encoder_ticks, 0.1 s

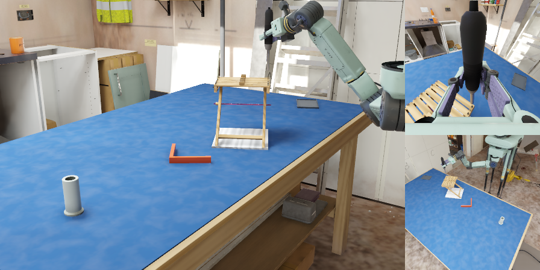R joints 71 72 -41 106 -148 84 30, 791 -383 356, 81 -47 -35, -50 -87 1, 28. Torso joints 598. Base. Camera 27 1085 529, 56 -77 -32, -81 -58 -1
2856,2862,1577,3254,366,3003,2385,28,598,0,0,2048

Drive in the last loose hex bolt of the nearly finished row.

2856,2863,1577,3254,366,3004,2385,1,598,0,0,2048
